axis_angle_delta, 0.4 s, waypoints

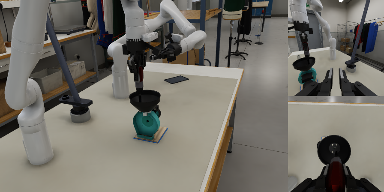R 389 -59 297, 0 0 -100, 3 -100 0, 30. L 334 241 290, -50 -86 -12, -86 51 0, 14. Camera 821 -890 605, -41 82 -39, 90 42 -6

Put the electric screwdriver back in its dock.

right position: 0.0 0.0 -0.4; rotation: 0.86 0.31 -0.41 0.2; gripper: 0.0
left rotation: -0.82 0.36 0.44 0.2
